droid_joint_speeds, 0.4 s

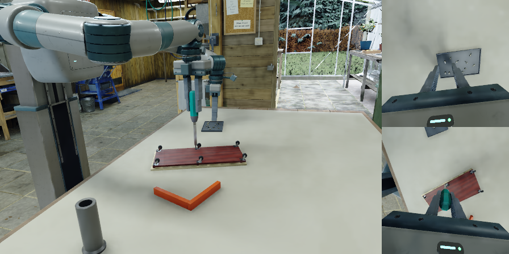R joints 81 18 -84 99 -99 95 7, 575 -15 929, 0 0 -100, 96 -28 0, 28. L joints 68 54 -86 102 77 -80 -120, 556 339 796, -6 -1 -100, 19 -98 0, 41. Torso joints 718. Base. Camera 882 -897 1156, -33 89 -30, 94 33 -5

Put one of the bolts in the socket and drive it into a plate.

[-0.01, 0.00, -0.01, -0.01, -0.01, -0.01, 0.00, 1.00, 0.00, 0.00, 0.00, 0.00, 0.00, 0.00, 0.00, 0.68, 0.000, 0.000, 0.000, 0.000]
